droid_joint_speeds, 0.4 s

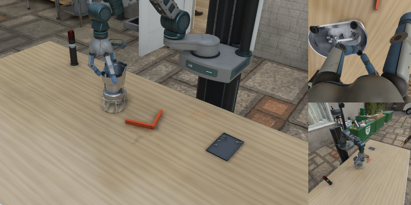R joints 57 -48 34 75 0 70 14, 606 -204 199, 0 0 -100, 92 -38 0, 15, tips 0 -17 157, 121 0 141, 0 17 157, -122 0 140. Torso joints 574. Base. Camera 1530 742 888, -68 -49 -54, -60 80 3

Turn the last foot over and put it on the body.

[0.01, -0.01, 0.00, 0.02, 0.00, -0.03, 0.00, 0.92, 0.000, 0.000, 0.000, 0.000, 0.000, 0.000, 0.000, 0.000, 0.000, 0.000, 0.000, 0.000, 0.000, 0.000, 0.000, 0.000]
